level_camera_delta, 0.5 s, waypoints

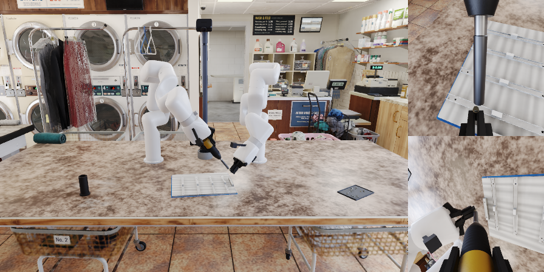R 18 380 1218, 56 79 26, -83 56 8, 36. L 150 525 1276, -63 71 -30, -43 0 90, 2. Camera 627, 0 27 96, 100 0 0

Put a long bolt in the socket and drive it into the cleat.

R505506499500500500464 L500499501500500500498
